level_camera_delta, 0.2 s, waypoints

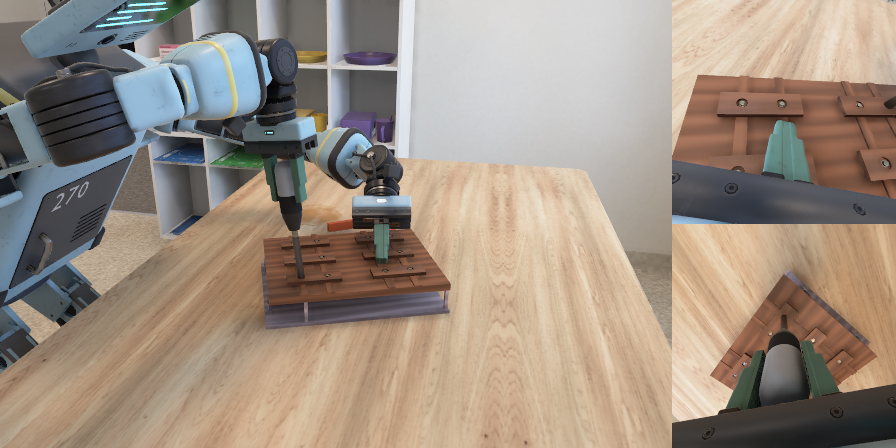R -80 310 892, 12 99 -5, -86 13 49, 37. L 80 451 952, -5 56 -83, -100 2 7, 0. Base. Camera 1286, 0 38 93, 100 1 0

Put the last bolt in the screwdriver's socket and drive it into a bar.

R503502500500500500490 L498531502506500502500 B500500500
